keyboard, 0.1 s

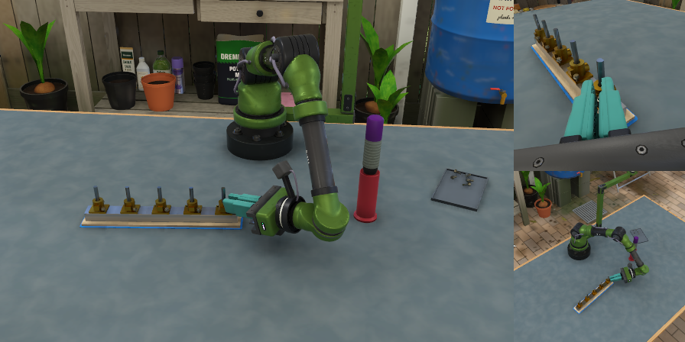R -52 614 943, -80 20 56, 55 -12 83, 8. Camera 668, 0 50 87, 100 1 0

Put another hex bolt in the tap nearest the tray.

> d1 f1 x8
